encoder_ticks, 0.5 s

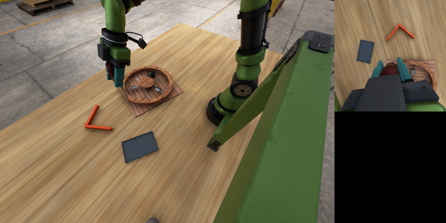R joints -12 18 23 91 -7 67 -72, 378 294 235, 8 37 -92, 99 -14 3, 39. Camera 23 444 534, 34 -44 -83, -79 -61 0
1909,2250,2308,3085,1964,2805,1226,39

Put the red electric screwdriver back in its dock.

1811,2235,2390,3085,1930,2863,1191,29
